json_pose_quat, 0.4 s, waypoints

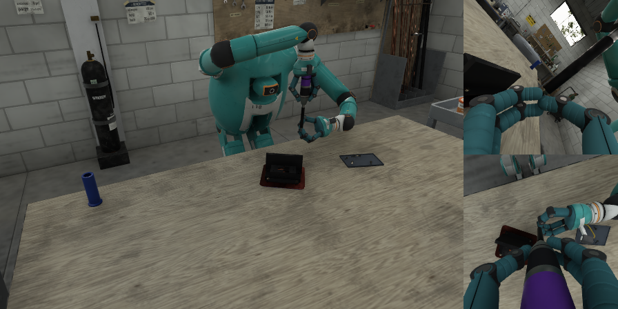R 441 0 272, -2 4 -100, 21 98 3, 21, tips 0 -20 145, 12 16 146, -12 20 145. L 435 -5 132, -3 -100 3, -68 5 73, 0, tips 0 5 128, 12 -6 130, -12 -3 130. Base. Camera 1411 -722 664, -81 35 -47, 41 91 -3
{"right": {"position": [0.441, 0.000, 0.272], "rotation": [0.010, -0.105, -0.994, -0.018], "gripper": 0.021, "thumb": [0.000, -0.020, 0.145], "index": [0.012, 0.016, 0.146], "middle": [-0.012, 0.020, 0.145]}, "left": {"position": [0.435, -0.005, 0.132], "rotation": [0.674, 0.643, -0.265, 0.251], "gripper": 0.000, "thumb": [0.000, 0.005, 0.128], "index": [0.012, -0.006, 0.130], "middle": [-0.012, -0.003, 0.130]}, "base": [0.000, 0.000, 0.000]}

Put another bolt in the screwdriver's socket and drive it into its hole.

{"right": {"position": [0.441, 0.000, 0.273], "rotation": [0.002, -0.104, -0.994, -0.022], "gripper": 0.006, "thumb": [0.000, 0.008, 0.132], "index": [0.012, -0.004, 0.137], "middle": [-0.012, -0.006, 0.132]}, "left": {"position": [0.436, -0.003, 0.132], "rotation": [0.674, 0.644, -0.265, 0.249], "thumb": [0.000, 0.003, 0.127], "index": [0.012, -0.005, 0.129], "middle": [-0.012, -0.001, 0.129]}}
